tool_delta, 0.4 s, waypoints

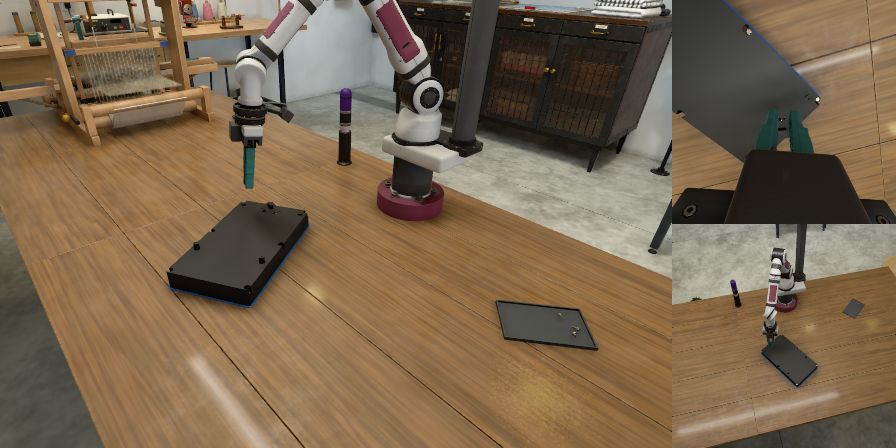R -193 420 881, -11 99 -3, -35 -1 94, 11. Camera 538, 1 52 86, 100 -1 0

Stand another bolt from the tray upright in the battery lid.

R484335511506497453499
